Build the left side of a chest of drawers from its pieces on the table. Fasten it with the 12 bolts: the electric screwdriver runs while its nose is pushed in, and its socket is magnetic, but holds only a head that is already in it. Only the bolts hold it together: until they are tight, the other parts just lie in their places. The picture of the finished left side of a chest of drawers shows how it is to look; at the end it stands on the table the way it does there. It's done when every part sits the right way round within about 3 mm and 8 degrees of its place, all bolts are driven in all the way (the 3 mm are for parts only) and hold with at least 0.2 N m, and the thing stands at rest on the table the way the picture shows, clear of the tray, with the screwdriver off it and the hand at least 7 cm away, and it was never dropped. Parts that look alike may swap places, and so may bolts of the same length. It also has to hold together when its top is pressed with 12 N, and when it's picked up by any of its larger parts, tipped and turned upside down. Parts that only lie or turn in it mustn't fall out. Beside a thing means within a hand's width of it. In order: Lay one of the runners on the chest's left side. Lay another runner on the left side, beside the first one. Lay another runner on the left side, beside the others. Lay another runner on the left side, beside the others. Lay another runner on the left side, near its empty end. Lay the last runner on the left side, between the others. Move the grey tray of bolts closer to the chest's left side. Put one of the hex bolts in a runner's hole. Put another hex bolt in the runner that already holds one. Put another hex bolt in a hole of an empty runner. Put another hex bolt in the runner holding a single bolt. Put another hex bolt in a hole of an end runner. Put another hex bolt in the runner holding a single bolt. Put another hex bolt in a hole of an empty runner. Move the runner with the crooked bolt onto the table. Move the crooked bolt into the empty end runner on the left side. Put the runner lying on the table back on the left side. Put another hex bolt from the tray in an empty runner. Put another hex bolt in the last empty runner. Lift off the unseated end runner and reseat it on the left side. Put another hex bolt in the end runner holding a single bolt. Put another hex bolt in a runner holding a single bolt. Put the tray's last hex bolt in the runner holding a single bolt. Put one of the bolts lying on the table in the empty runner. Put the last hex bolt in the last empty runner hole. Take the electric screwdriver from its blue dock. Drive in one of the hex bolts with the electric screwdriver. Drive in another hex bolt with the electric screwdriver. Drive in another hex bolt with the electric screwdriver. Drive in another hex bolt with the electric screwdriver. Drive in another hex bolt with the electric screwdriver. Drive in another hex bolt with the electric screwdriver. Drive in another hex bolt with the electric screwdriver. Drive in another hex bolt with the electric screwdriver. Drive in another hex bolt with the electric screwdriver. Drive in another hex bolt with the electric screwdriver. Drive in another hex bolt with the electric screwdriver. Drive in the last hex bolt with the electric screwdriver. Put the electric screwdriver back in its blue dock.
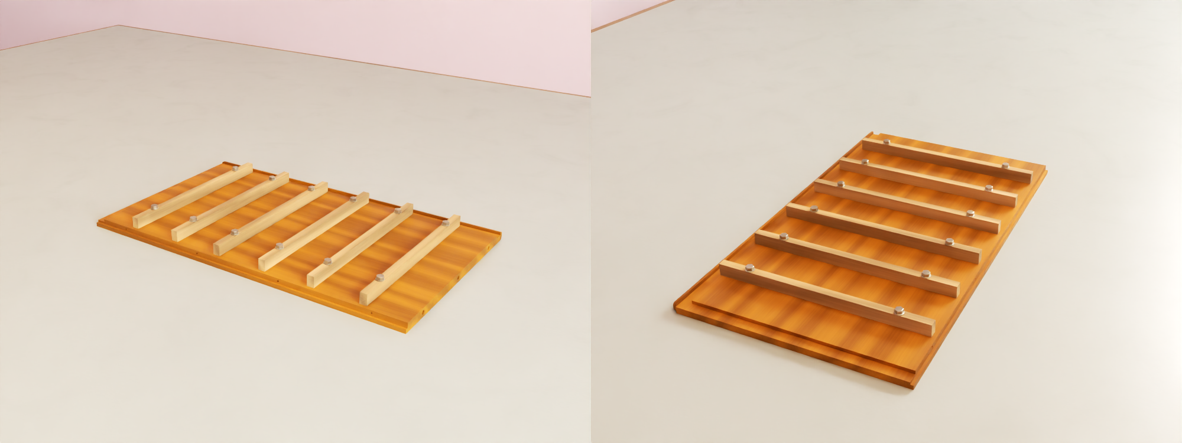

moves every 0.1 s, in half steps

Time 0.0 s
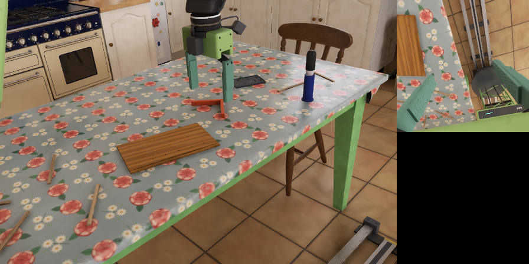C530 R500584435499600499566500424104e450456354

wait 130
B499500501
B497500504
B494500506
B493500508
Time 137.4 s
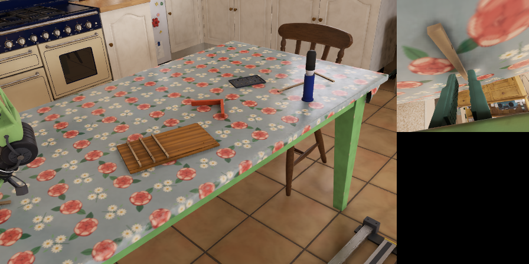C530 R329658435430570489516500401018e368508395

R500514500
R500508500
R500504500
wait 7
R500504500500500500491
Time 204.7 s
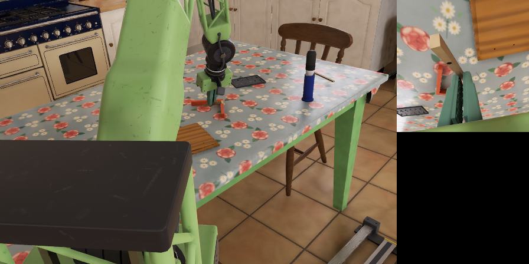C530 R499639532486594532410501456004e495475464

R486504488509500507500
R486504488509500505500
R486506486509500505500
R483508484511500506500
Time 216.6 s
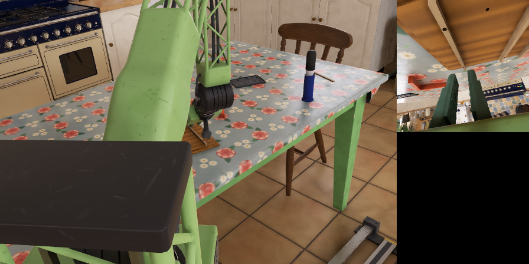C530 R482649519469569565410500457018e501488475

hold
hold
B501499499
B507494494
B517485485
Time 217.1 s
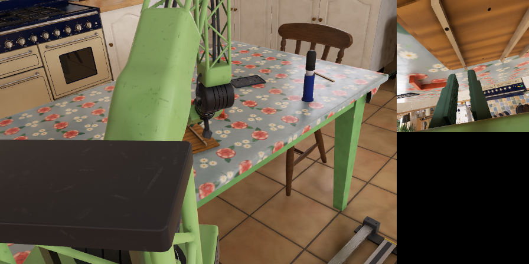C530 R483649519469569565410500457018e503488476

B529475474
B538468466
B543465462
B544466462
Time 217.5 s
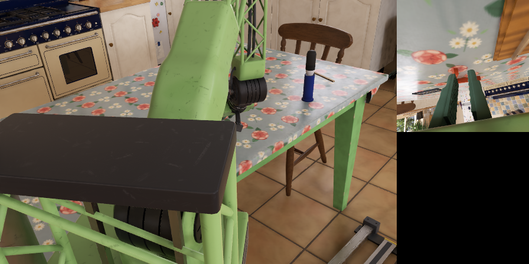C530 R515649529476569568406500466018e530488484

B541471465
B534478472
B522486482
hold
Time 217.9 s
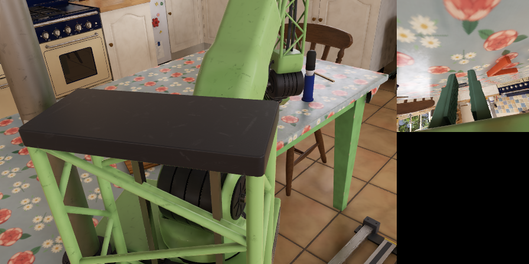C530 R542649537481569569404500474018e555488491

hold
hold
hold
hold
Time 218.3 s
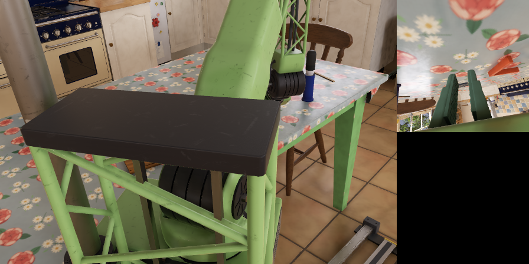C530 R544649537481569570403500474018e555488490

hold
hold
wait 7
R503490506
R508478511
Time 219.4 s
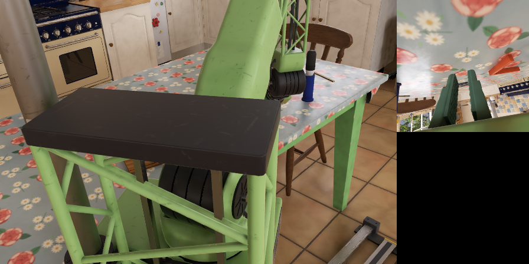C530 R544648537482569570403500474018e554488490

R515454520
R523436529
R528416536500498500500
R532408537
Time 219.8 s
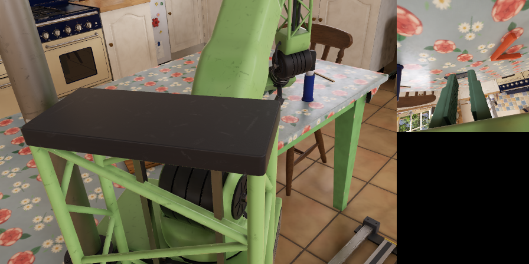C530 R548635543481569569404500474018e551477480

R535400539
R533398539
R535400541500498500500
R539406542
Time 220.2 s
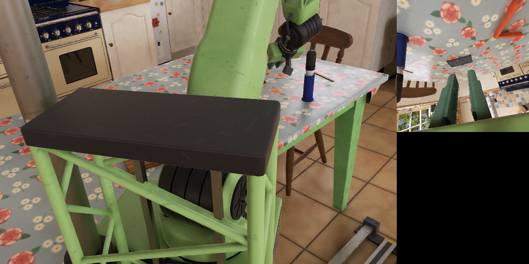C530 R557611552480570569404500472018e545464466

R544422550
R548440557502498500500
R553466569
R561486577500498500500
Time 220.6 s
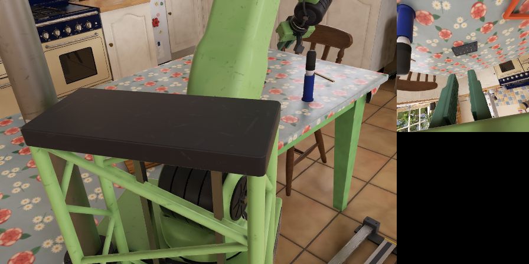C530 R566601563479570569404500471018e546462462

R566498587500498500500
R573500588502498500500
R573500590502498500500
R571500590502498500500
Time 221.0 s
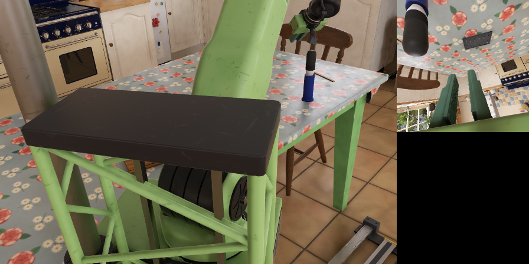C530 R582600584477570568405500469018e554471472

R568498586502498500500
R568496582502498500500
R568496586502498500500
R569500590502498500500
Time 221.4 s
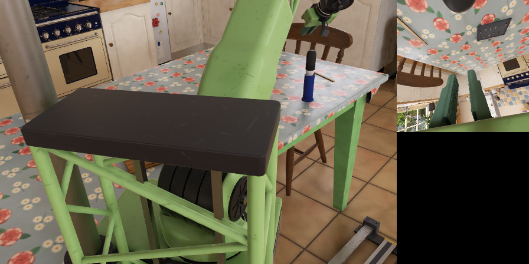C530 R597600602476570567406500467018e562483481

R565508589502496500500
R560516586
R555534576
R547554565502498500500
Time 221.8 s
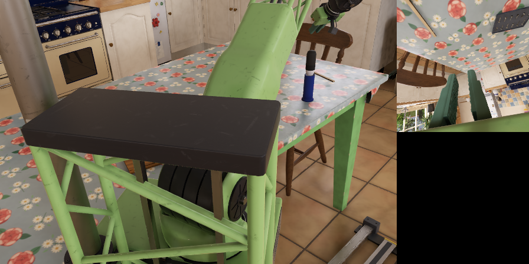C530 R610605619475570567406500465018e570500492

R541576554
R537592545
R536598539502500500500
R536596537
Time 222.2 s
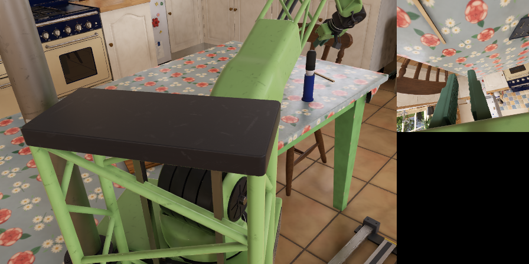C530 R617621627474570567407500464018e578520502

R536598537
R534596537500498500500
R528588536
R521574531
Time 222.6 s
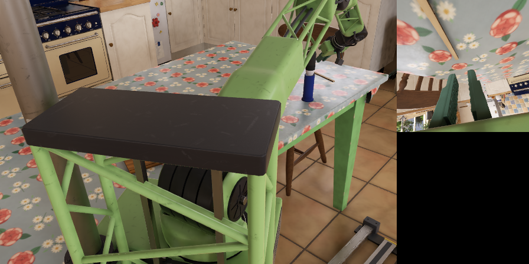C530 R624643636473570566407499463018e585541510

R514552522502500500500
R510536515
R505518507
hold
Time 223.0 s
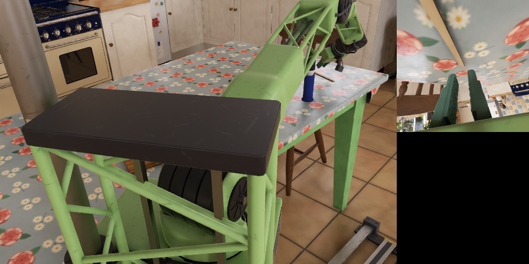C530 R626650639473570566407500463018e587551512

hold
hold
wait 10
R500502500
R502510500
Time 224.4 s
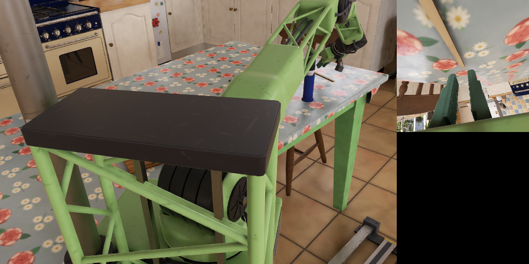C530 R626650638473570566407500463018e587551512

R504520499
R506532499
R506536497500498500500
R504532499
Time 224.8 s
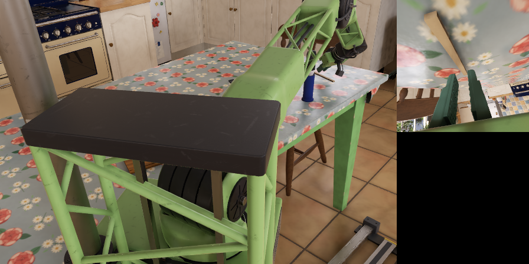C530 R627656638473570566407500462018e588556513

R502524500
R500518500
R502514500
R502506500
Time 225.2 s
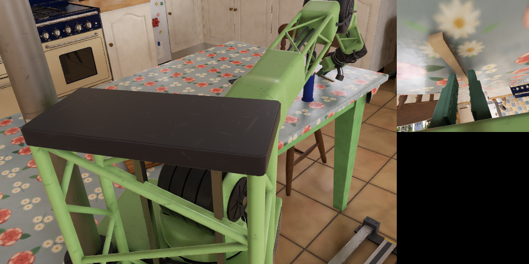C530 R627660638473570566407500462018e589559514

hold
R500502500
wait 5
R500502500500500500482
hold
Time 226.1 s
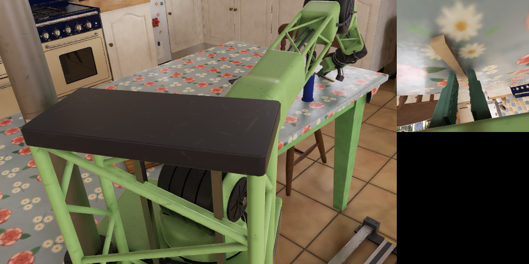C530 R628660638473570566407500462018e589559514

hold
hold
hold
hold
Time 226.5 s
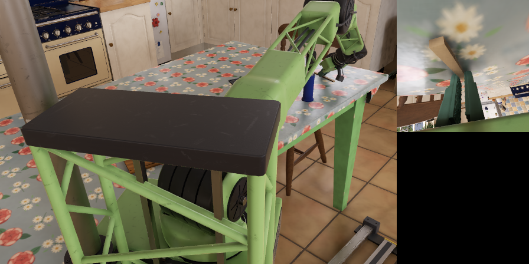C530 R628660638473570566407500462008e589559514

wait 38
R500498500
R500492500
R500484500
R500474500
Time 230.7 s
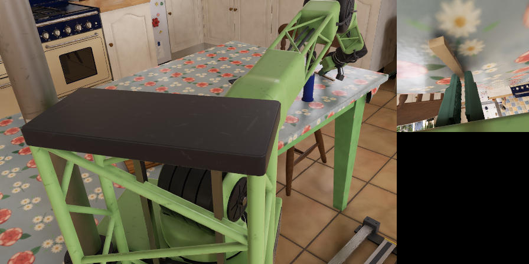C530 R628659638473570566407500462008e589558513

R500462500
R500446500
R500436500
R500438500
